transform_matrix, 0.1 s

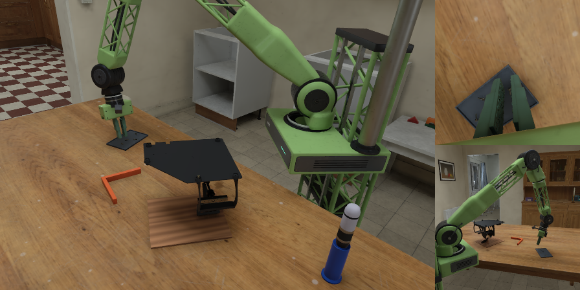R 742 -95 47, -16 18 -97, 83 56 -3, 13. Base. Camera 520 1033 643, -11 -87 -48, -99 10 5
matrix: -0.539 0.827 -0.156 0.742 0.807 0.561 0.185 -0.095 0.240 -0.026 -0.970 0.047; gripper: 0.013
base: 0.000 0.000 0.000

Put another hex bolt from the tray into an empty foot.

matrix: -0.502 0.860 -0.097 0.748 0.845 0.511 0.158 -0.109 0.185 -0.002 -0.983 0.027
